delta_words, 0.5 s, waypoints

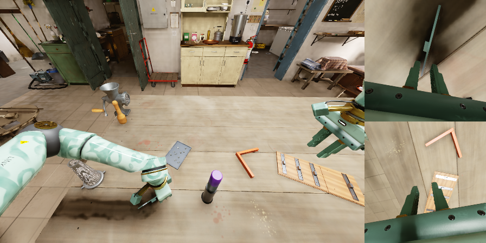R 406 306 210, 0 100 0, 2 0 100, 28. L -85 562 172, 0 100 0, -53 0 85, 22. Base. Camera 1339, 0 68 73, 100 0 0

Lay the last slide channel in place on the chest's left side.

L down 7
